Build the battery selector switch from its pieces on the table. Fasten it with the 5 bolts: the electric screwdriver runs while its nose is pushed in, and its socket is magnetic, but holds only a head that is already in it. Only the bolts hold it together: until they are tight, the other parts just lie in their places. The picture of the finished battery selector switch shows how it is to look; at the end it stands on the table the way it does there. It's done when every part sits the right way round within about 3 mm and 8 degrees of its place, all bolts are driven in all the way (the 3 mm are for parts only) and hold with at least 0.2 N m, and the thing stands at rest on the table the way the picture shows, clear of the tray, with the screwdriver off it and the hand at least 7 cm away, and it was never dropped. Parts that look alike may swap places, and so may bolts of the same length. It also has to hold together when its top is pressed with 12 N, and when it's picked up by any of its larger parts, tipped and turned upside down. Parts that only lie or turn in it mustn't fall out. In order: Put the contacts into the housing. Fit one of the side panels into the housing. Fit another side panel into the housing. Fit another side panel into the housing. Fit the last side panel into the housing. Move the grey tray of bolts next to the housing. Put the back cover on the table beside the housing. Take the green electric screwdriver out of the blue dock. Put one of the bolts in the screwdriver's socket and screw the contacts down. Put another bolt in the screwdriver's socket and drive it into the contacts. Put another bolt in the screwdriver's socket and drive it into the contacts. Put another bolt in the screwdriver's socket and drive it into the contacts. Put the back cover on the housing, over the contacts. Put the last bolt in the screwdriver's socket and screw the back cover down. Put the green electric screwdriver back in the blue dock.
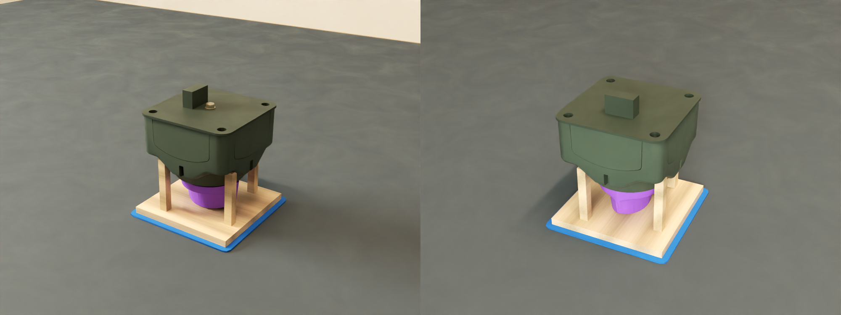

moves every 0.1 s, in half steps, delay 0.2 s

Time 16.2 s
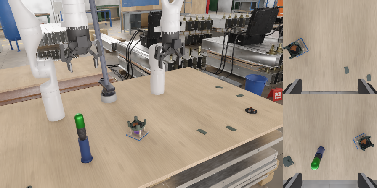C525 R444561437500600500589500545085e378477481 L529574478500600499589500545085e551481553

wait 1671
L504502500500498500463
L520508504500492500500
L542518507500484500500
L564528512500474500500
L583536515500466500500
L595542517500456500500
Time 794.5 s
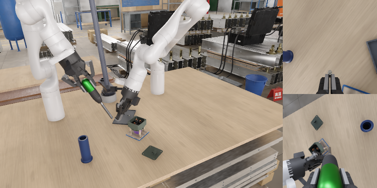C525 R445580439543590507412543482032e378475497 L469627457455588484532533589002e561514504

L505490466530460528500
L502492467527466521500
L501494473521476516500
L502496479514484512500
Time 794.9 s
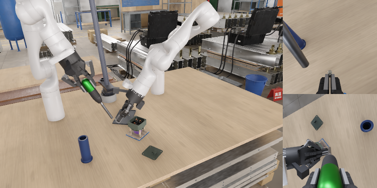C525 R445580439543590507412543482032e378475497 L470625449442580486494513599002e572524502

L501498485508490507500
L499496490503496504500
L501498494
L503500495
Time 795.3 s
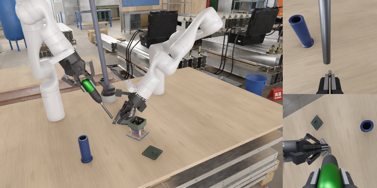C525 R445580439543590507412543482032e378475497 L470624444436576486480501598002e575529501

L500500496
hold
hold
L500500500
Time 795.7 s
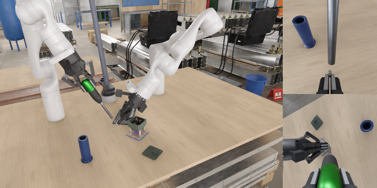C525 R445580439543590507412543482032e378475497 L470624443436575486479500598002e576530501

hold
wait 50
L497498501
L495494502
L494490503
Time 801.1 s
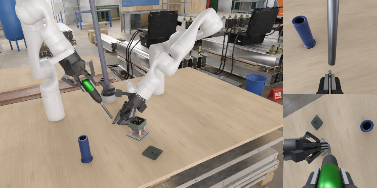C525 R445580439543590507412543482032e378475497 L470624443436576486480500598002e576530500

L495490502
L496492500
L496492498
L497492501
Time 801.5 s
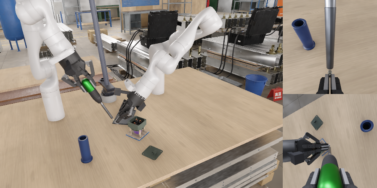C525 R445580439543590507412543482032e378475497 L469622443436576486480500598002e575529501

L497494501
hold
L498498499
L498496499
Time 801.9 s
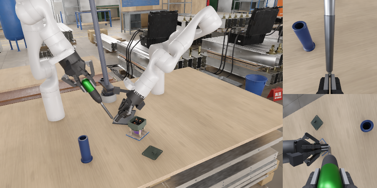C525 R445580439543590507412543482032e378475497 L468620444436576486480500598002e574528501

L498496499
L499496497
L500496496
hold
L500498500
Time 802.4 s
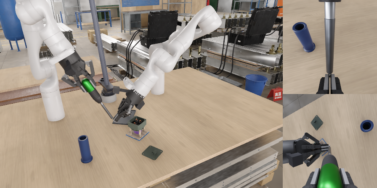C525 R445580439543590507412543482032e378475497 L468620443436576486480500598002e574527501

L501498503
L501498503
L499500502
L496500500
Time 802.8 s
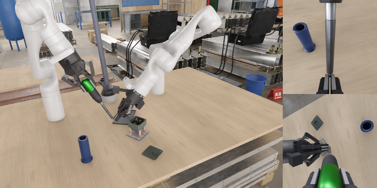C525 R445579439543590507412544482032e378475497 L468620443436576486480500598002e574527501

L496500498
L499500497
L501498498
hold
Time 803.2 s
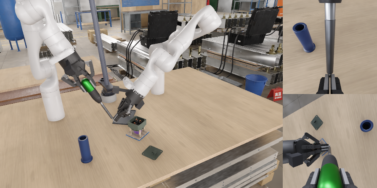C525 R445579439543590507412543482032e378475497 L468620443436576486480501598002e574527501

hold
hold
hold
hold
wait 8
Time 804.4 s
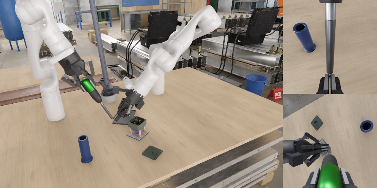C525 R445579439543590507412543482032e378474497 L468620443436576486480500598002e574527501

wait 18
R502500501506510501500 L498498499
R502500501512524502500
R502500501517532502500
R502500501517532502500
R501498498513522500500
